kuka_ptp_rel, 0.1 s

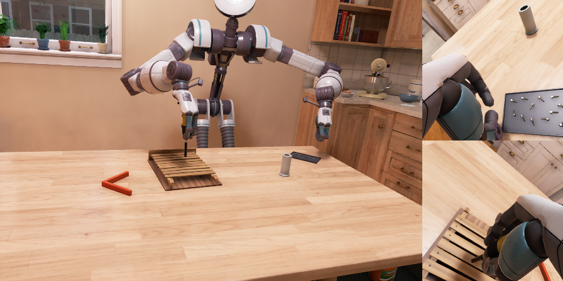R joints 61 50 -32 94 49 -76 18, 779 -398 173, -10 -4 -99, 99 9 -11, 21, tips 22 38 153, 34 78 154, 9 81 154. L joints 69 67 -66 110 52 -47 30, 675 317 96, 0 -1 -100, -94 34 0, 1, tips 25 -43 133, 27 -73 135, 9 -54 93. Torso joints 490. Base. Camera 2050 -702 539, -91 30 -29, 29 96 8

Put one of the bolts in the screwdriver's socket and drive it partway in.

R: GRIP(6.0)
L: PTP_REL {A1 -0.57, A2 -0.02, A3 0.03, A4 0.41, A5 -0.73, A6 0.20, A7 1.02}
L: GRIP(0.0)
